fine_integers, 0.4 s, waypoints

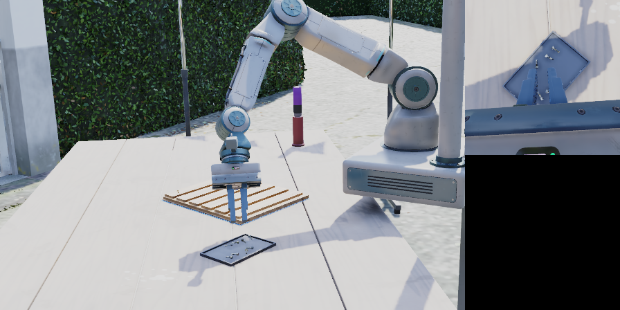R 282 537 75, -32 48 -82, 83 56 0, 14. Base. Camera -453 1706 574, 52 -82 -25, -85 -53 -4
28188,53692,7483,-12023,-22724,-3833,1403,0,0,0

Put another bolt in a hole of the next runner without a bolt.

25649,55077,3710,-12114,-21878,-4328,1403,8,0,-3
